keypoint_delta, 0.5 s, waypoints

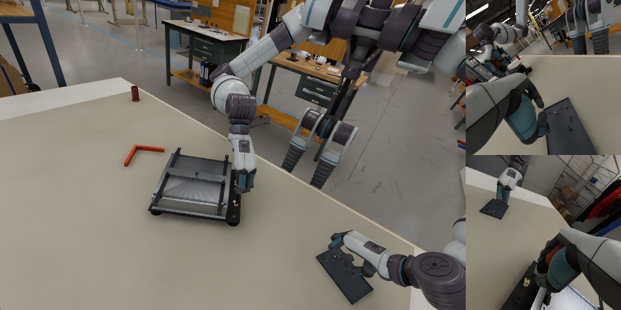R 104 515 521, 0 100 -1, 12 -1 -99, 22, tips 20 33 153, 33 77 154, 9 74 154. L 414 595 327, -9 99 13, 53 16 -83, 1, tips 24 -43 133, 27 -75 135, 8 -54 93. Base. Camera 652, 9 60 79, 99 -15 0

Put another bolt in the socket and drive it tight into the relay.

R500500500502501485498501515t505524493i498484494m500496498 L500500500503501496498500504t500500500i500500500m500500500 B500500500
